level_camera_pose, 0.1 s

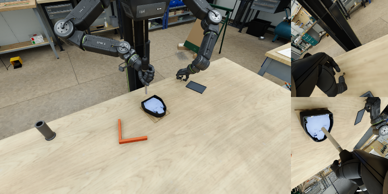R 10 406 506, 21 20 -96, 86 44 28, 0, tips 34 50 88, 17 29 61, 5 29 61, -8 26 59, -19 28 55. L 240 608 788, -1 100 1, 82 1 -57, 6, tips 15 -26 90, 15 -52 91, 5 -37 62, -8 -34 55, -18 -33 50. Base. Camera 617, -1 70 72, 100 1 0
R502601376521520404586544528000t500500500i500500500m500500500r500500500l500500500 L560652447499600501582501443006t500500500i500500500m500500500r500500500l500500500 B500500500

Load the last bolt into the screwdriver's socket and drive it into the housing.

R502601377521520404586543528000t494511494i500507481m501506480r500508479l501505483 L560654447499600501582501443006t500501500r500500499
